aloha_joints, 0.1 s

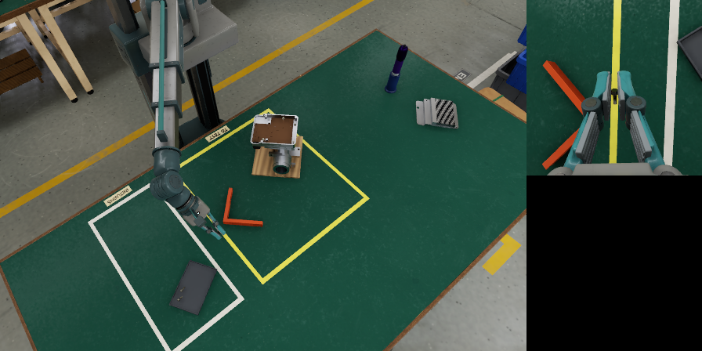R joints 33 82 123 123 35 -64 137, 763 -321 82, 56 26 -79, 7 -96 -27, 7. Torso joints 635. Base. Camera 1283 -489 1185, -45 31 -84, 62 78 -5
[0.575, 1.424, 0.123, 0.123, 0.617, -1.116, 2.390, 0.07, 0.635, 0.000, 0.000, 0.000]

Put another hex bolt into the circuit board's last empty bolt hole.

[0.596, 1.400, 0.101, 0.101, 0.826, -1.160, 2.167, 0.00, 0.635, 0.000, 0.000, 0.000]
